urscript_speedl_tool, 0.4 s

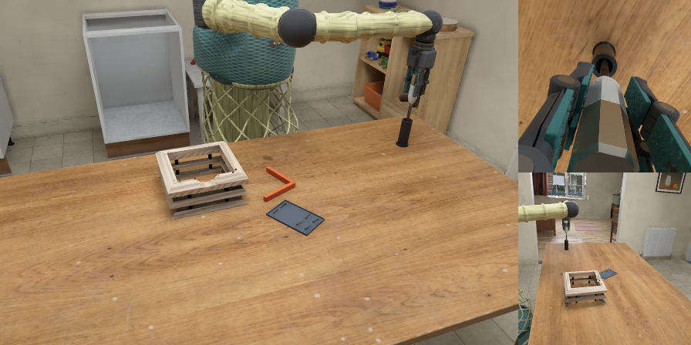R 570 588 1490, 0 100 0, 52 0 -86, 31. Base. Camera 816, 1 54 84, 100 -1 0

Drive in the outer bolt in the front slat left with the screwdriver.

speedl(in_tool([-0.062, -0.001, -0.125, 0.00, 0.00, 0.08]), a=5)
rq_move(254)
set_base([0.000, 0.000, 0.000])
